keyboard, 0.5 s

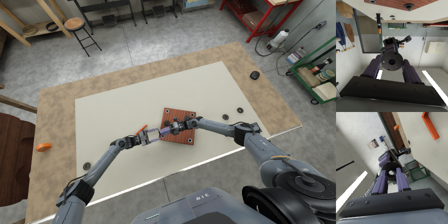R -45 791 151, -95 0 -30, 8 96 -28, 26. L -71 791 142, 95 1 30, -30 -17 94, 60. Base. Camera 1023, 0 93 36, 100 0 0

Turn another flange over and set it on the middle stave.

R> x4 L> r1 z16
